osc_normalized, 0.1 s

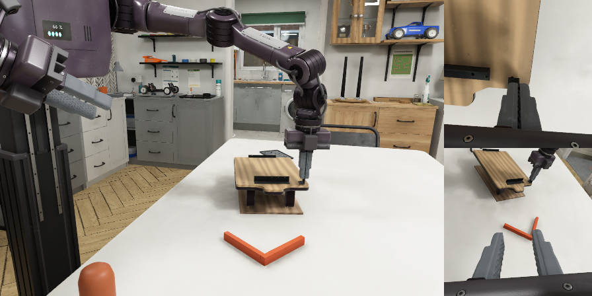R 442 -180 336, 21 86 -47, 91 0 42, 32. L 620 325 116, 0 0 -100, 86 51 0, 1. Base. Camera 859 -492 395, -51 83 -25, 85 52 1

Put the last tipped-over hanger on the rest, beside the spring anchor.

[0.000, 0.000, 0.000, 0.000, 0.000, 0.000, 0.43, 0.000, 0.001, -0.004, 0.000, 0.000, 0.000, 1.00, 0.000, 0.000, 0.000]
